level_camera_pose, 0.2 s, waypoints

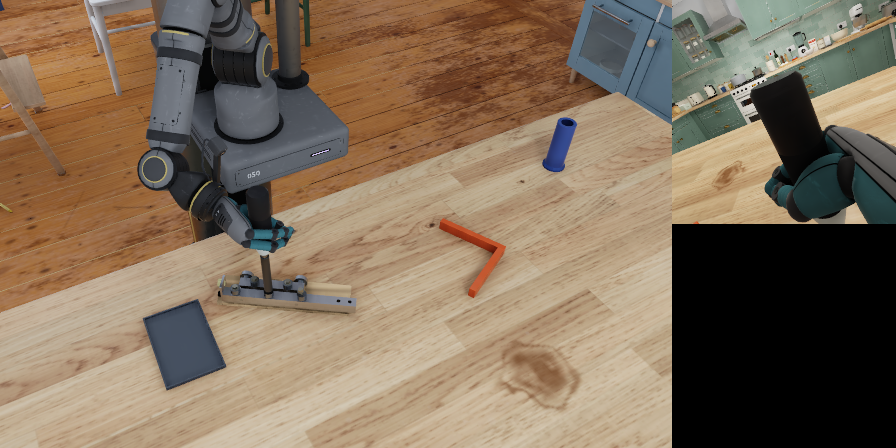R -65 674 672, 92 37 16, 16 4 -99, 0, tips 12 39 101, 18 38 103, 4 37 102. Base. Camera 846, 1 70 72, 100 -1 0
R484669418592537516516504401000t500500500i500500500m500500500 B500500500

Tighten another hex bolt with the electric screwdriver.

R484669418592536516516504401000t511523487i497473480m500494496
